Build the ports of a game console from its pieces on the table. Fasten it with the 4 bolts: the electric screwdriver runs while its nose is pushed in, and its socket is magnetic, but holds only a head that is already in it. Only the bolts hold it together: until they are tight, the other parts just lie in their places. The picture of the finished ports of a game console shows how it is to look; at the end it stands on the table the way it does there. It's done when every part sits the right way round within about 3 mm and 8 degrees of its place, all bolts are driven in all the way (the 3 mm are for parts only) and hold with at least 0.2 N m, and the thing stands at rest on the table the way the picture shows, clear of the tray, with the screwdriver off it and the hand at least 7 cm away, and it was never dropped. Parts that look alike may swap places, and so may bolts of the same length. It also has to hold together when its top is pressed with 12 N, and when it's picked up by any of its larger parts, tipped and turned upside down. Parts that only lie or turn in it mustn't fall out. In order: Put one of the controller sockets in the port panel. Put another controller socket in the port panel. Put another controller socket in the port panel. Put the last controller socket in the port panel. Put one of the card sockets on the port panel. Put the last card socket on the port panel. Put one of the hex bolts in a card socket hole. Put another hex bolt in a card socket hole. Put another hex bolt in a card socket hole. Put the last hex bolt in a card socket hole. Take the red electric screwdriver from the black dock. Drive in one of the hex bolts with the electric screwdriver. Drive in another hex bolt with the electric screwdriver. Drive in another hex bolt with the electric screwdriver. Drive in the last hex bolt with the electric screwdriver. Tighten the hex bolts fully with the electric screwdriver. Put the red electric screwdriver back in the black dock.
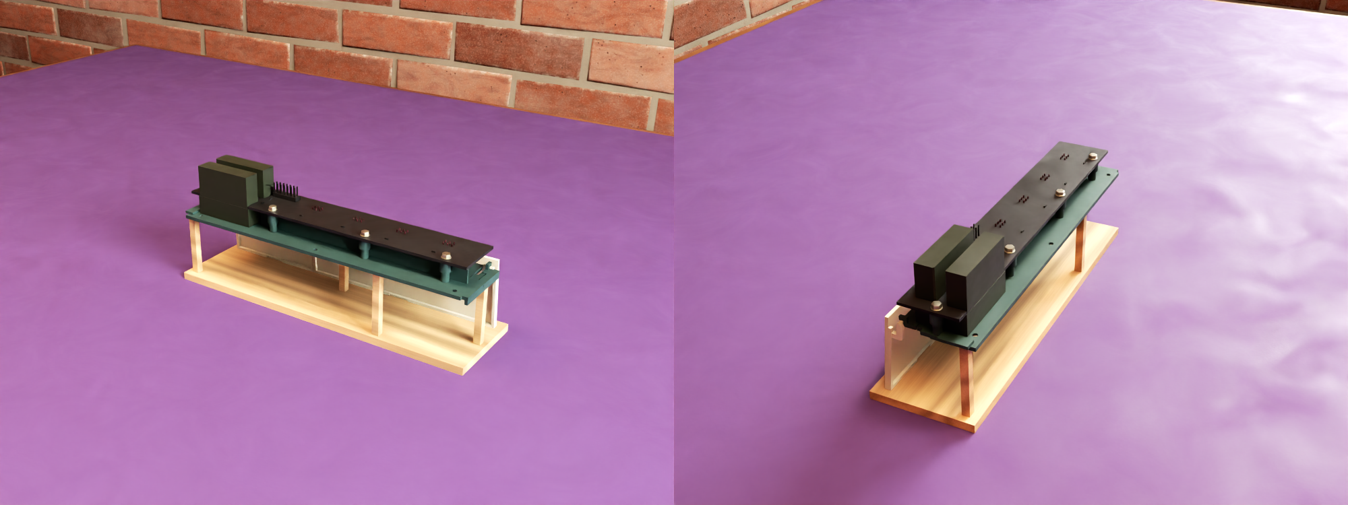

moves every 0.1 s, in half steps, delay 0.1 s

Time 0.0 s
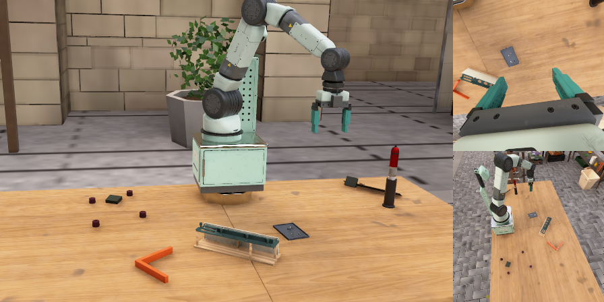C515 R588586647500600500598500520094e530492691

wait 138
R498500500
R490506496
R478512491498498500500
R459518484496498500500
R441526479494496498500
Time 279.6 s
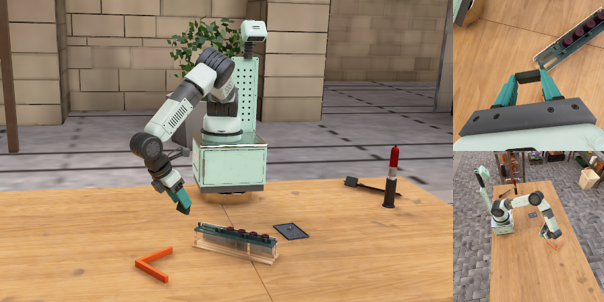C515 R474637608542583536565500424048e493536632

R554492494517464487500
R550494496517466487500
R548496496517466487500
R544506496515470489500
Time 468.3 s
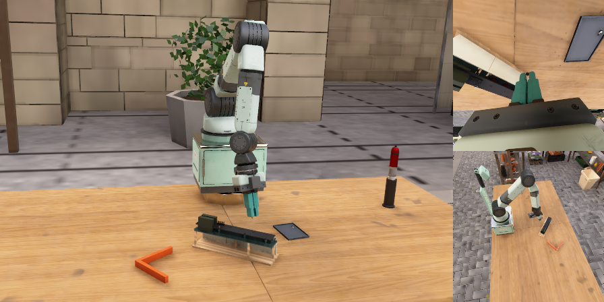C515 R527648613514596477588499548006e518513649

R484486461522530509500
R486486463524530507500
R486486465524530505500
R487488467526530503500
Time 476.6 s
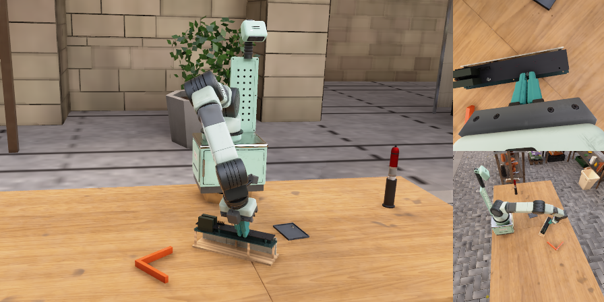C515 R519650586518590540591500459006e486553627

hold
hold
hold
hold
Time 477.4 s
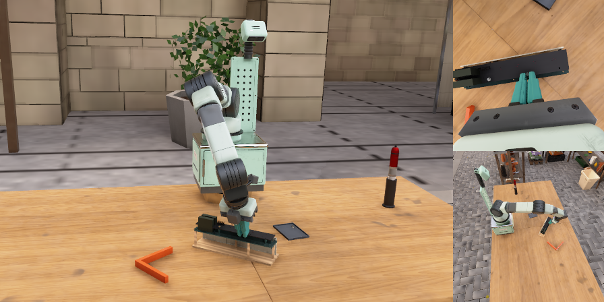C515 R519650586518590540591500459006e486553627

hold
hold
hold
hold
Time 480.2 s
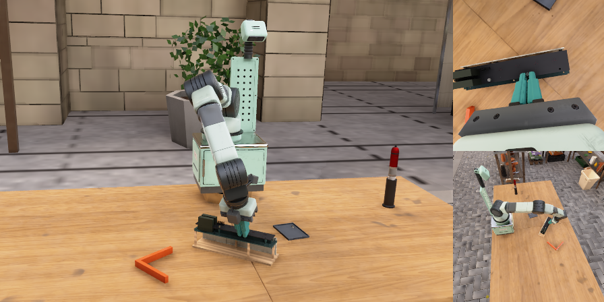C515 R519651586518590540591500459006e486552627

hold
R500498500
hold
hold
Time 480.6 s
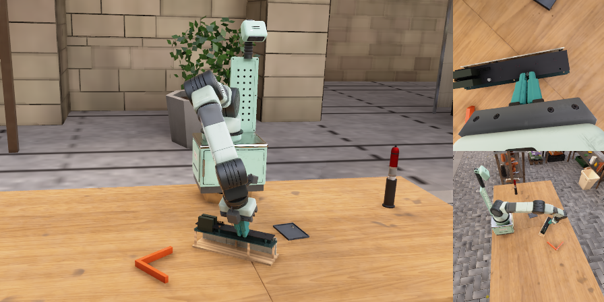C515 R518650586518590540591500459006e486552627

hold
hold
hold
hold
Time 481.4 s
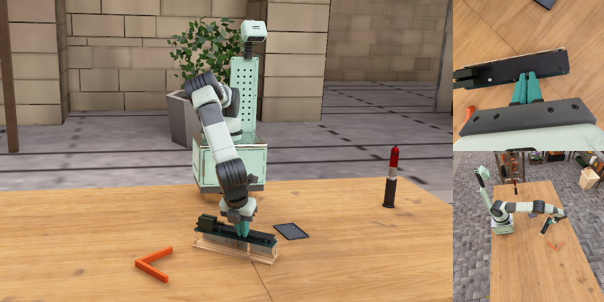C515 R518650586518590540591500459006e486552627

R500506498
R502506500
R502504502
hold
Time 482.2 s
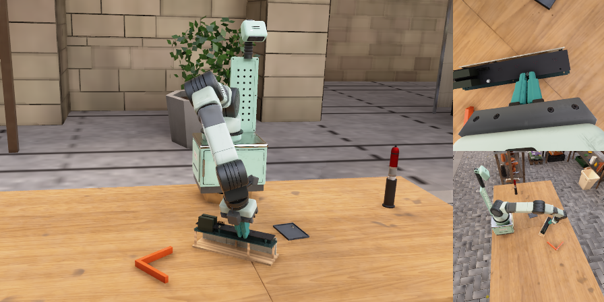C515 R519651586518590540591500459006e486553627

hold
R500500500500500500514
R500500500500500500504
hold
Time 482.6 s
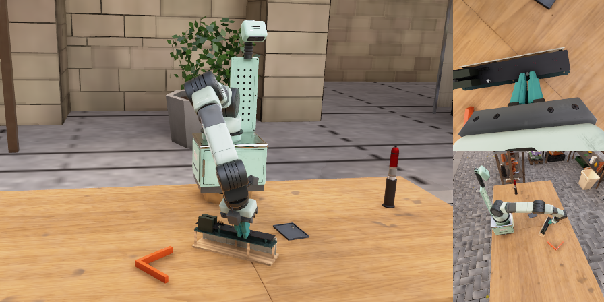C515 R519651586518590540591500459015e486553627

hold
R498498498
R496494496
R496490494
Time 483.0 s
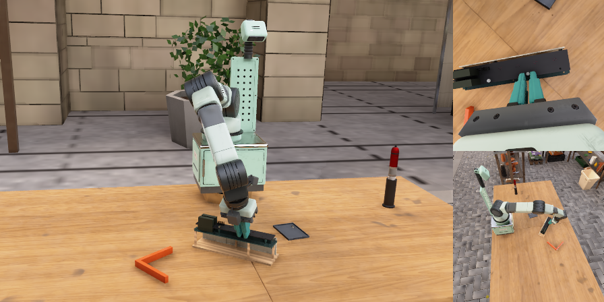C515 R519651586518590540591500459010e486553627

R496482492
R495476488
R493474484
R493478482
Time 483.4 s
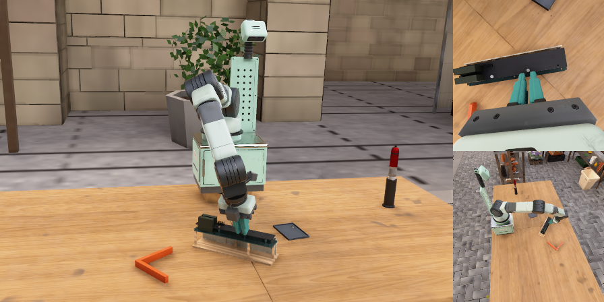C515 R517647583518590540591500459010e486552627

R495484486
R496490490
R498496494
hold
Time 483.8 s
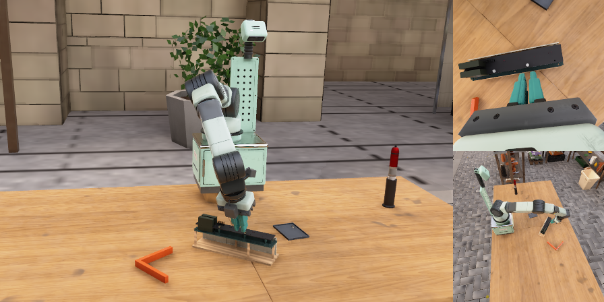C515 R516644581518590540591500459010e486552627

hold
hold
hold
hold
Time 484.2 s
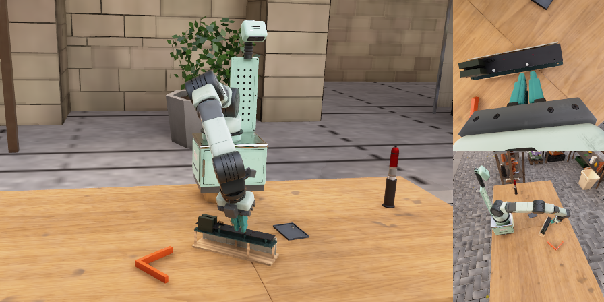C515 R516644581518590540591500459010e487553627

hold
hold
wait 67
R502498504498498502500
R506496510496494502500
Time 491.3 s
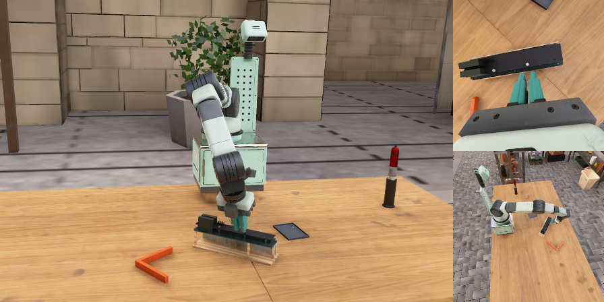C515 R516644581518590540591500459010e487552627

R509496518490488504500
R513496527484482505500
R519494533480476507500e503438522
R522496537476472507500
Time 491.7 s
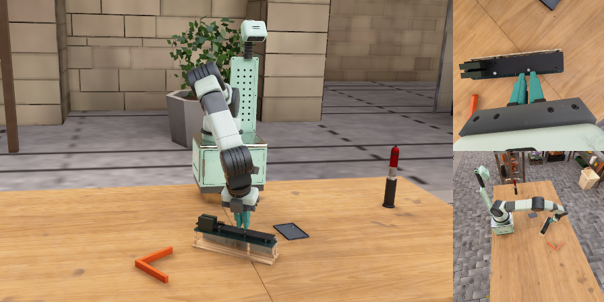C515 R519643585512594533595500468010e487545629

R526498537474470505500
R526500537474470505500
R528500537474470503500
R528502539474470503500
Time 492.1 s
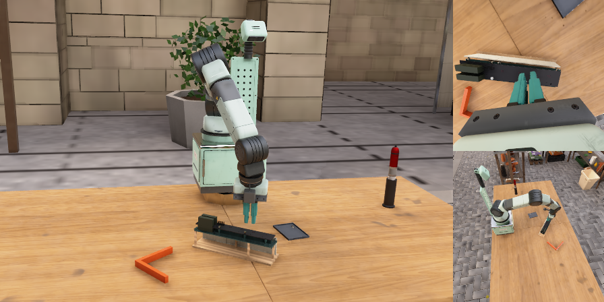C515 R524643593502599517599500489010e490532634

R528502539474472501500
R530504539474470499500
R530506535474472497500
R532508538472470497500
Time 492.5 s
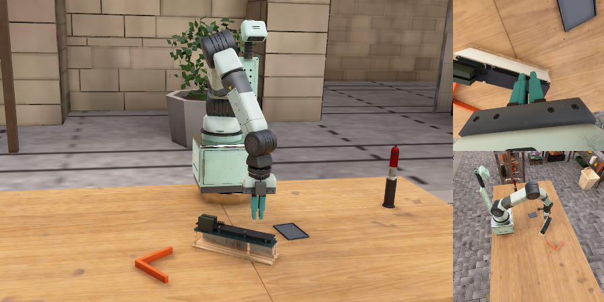C515 R530644601501600499599499510010e496522640

R532508538472470495500
R536508540474470493500
R534508540478472493500
R528506537480476493500
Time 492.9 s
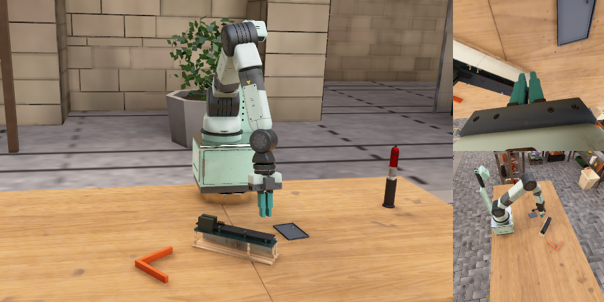C515 R537646609507598480595499531010e512514647

R527504533480478491500e635502558
R531504533478474489500
R533508532476472489500
R536512538477470487500
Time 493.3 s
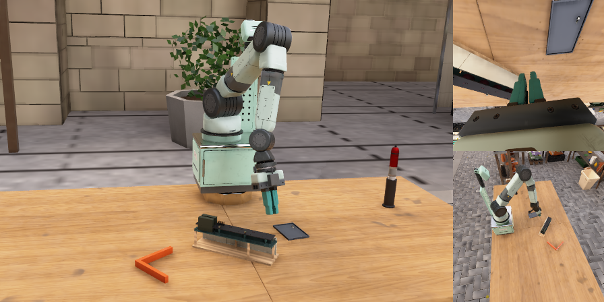C515 R543647616518593469588499548010e538514658

R538512540477470485500e575544521
R536512538479472483500
R538514538479472483500
R538516536479470481500
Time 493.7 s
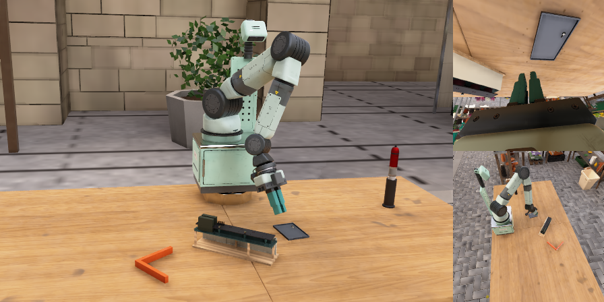C515 R551649624535585460576499565010e554522663

R540518538481470479500
R538518540483470479500
R534522546485470479500e529580475
R528530547487474481500
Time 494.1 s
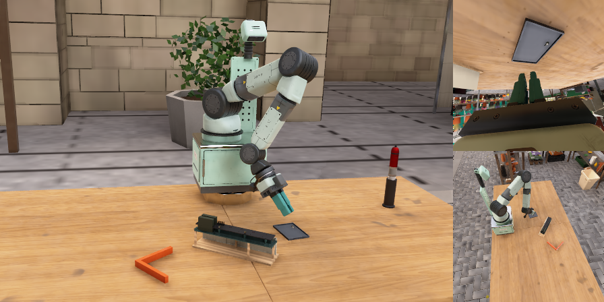C515 R559654634557572460558500581010e563539658

R522536545491480484500
R515538531493488488500
R507536518496494494500
R504530506498498498500
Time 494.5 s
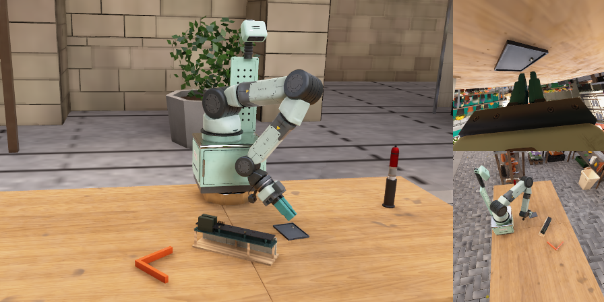C515 R562660640566564462550500587010e566552655

R502522500
hold
hold
hold
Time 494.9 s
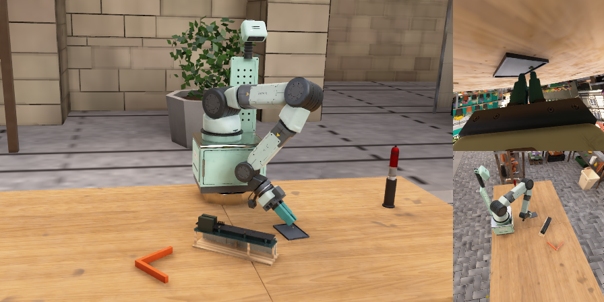C515 R563664640567564462549500587010e566557653

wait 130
R500498500
R500494500
R500488498502502502500
R502484498504506504500
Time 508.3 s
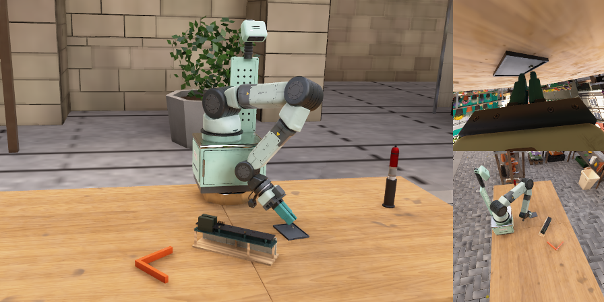C515 R563663640567564462550500587010e566557654

R502486496506510508500
R502490494509516514500
R502494496513522517500e510444541
R500498498515526519500
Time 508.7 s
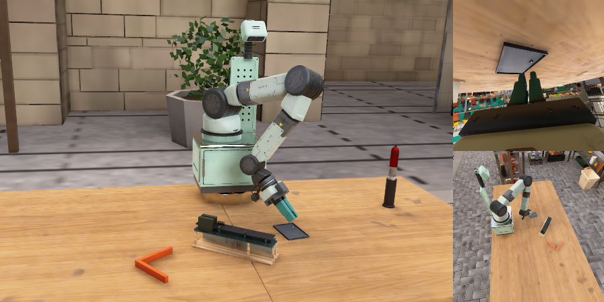C515 R563661639558571460557500582010e566548657

R498502500515526521500
R498502502517526521500
R498502504519528519500
R498500504519528517500
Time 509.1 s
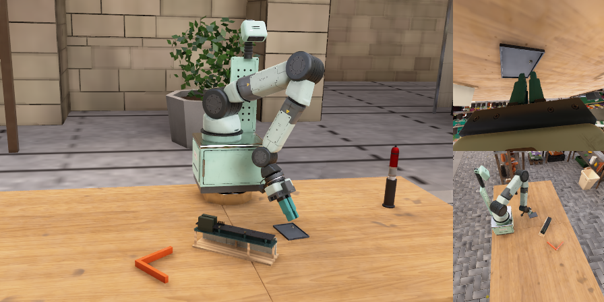C515 R563661640538583460573499568010e567535667

R500500504519526517500
R500500504521526517500
R500500504521526515500
R500500502521528515500
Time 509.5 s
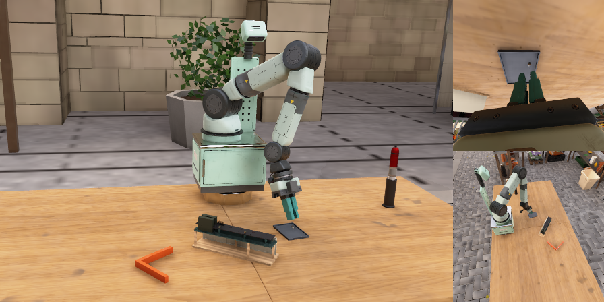C515 R563661640521592467585499553010e564527670

R502500502521526513500
R504498500520522511500
R502498502516518507500
R504500502512512505500
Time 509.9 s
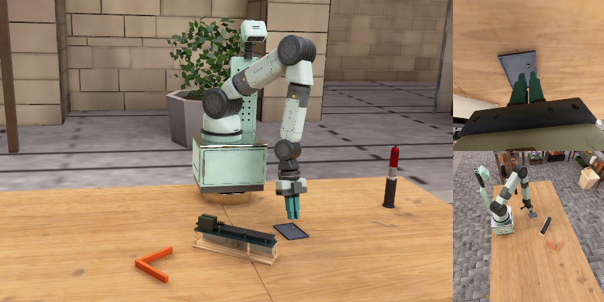C515 R563661641510597477592500540010e560524668

R502500502508508504500
hold
hold
hold
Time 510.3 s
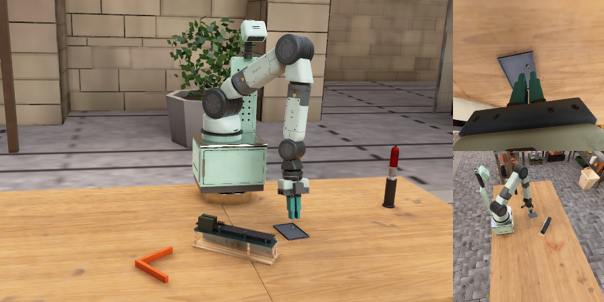C515 R564661641507598481594500535010e558523667

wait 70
R500500500498500498500
R498500500494500498500
R498498500490500496503
R500498502482498493500
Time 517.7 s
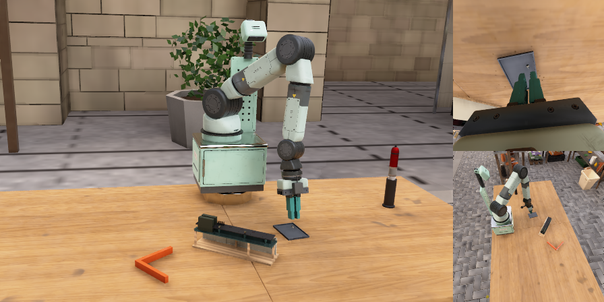C515 R563661641508597478594500535010e559523667

R500496502476498491500
R500494502468498489500
R502490500465498486495
R504490498463496486500
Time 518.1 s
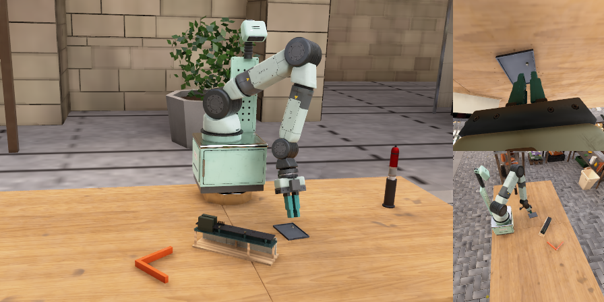C515 R563660641516591461593500536013e567526675

R506490496463498484500e556554555
R506492496463498484500
R504496498467498486500
R500504500470498489500
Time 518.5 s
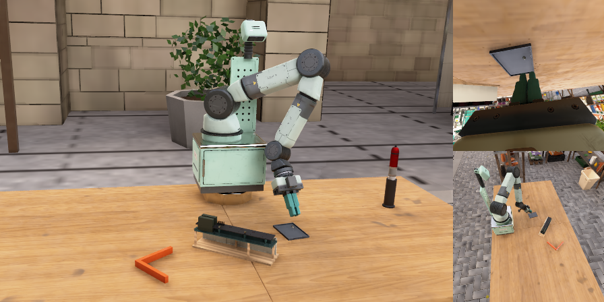C515 R565658641526574438592500538006e581540688

R498514502476498491500
R496526504484498493500
R496530504492498496500
R496524502
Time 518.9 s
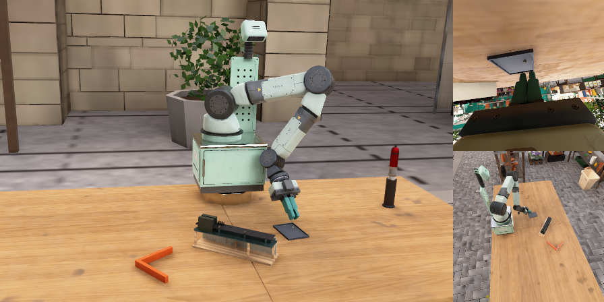C515 R564661641530565430592500540006e585551691

R498516500
R500508500
hold
hold
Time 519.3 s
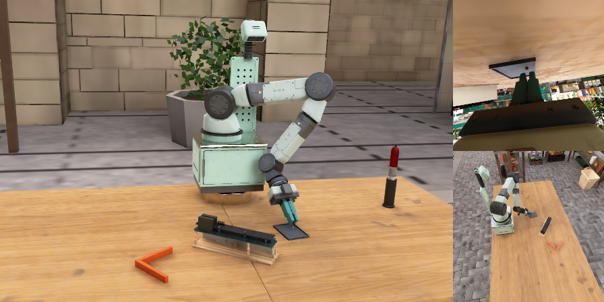C515 R564664641531564430592500540006e587557691

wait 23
R500502500
hold
R500506502
R500512502
R500514502
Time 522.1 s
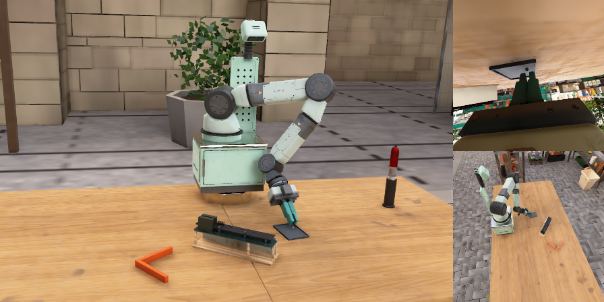C515 R564665642531564430592500540006e587558691

R500512500
R500508500
R500506500
hold
